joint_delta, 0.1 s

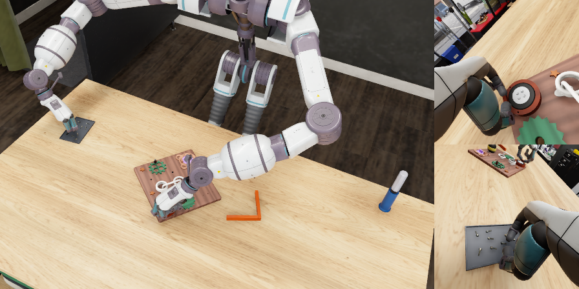R joints 51 74 -53 79 -60 63 102, 551 -562 785, -15 4 -99, 42 91 -2, 3, tips 24 41 133, 27 75 135, 9 54 93. L joints 91 37 -99 90 56 -36 35, 756 50 789, -4 -4 -100, -82 58 1, 5, tips 25 -40 133, 27 -76 135, 9 -56 79. Torso joints 502. Base. Camera 1550 543 2149, -64 -26 -72, -43 90 5

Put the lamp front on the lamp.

R500500500500500500500499t500500500i500500500m500500500 L500500500499500500500505t500504500i499496500m500500500 B500500500
